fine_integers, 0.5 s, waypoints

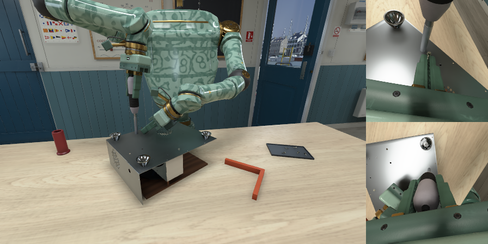R 396 -209 256, 8 -18 -98, -80 -60 5, 31. L 394 -178 121, -31 -73 -61, -91 40 -1, 2. Base. Camera 981 -120 364, -93 13 -35, 14 99 -1
39625,-20875,25551,26934,-13382,2220,3107,39392,-17790,12109,12541,-19378,6304,161,0,0,0

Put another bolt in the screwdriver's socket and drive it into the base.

40607,-20309,25491,26617,-13104,1848,2125,39261,-17646,10390,12671,-19541,6025,0,4,4,1
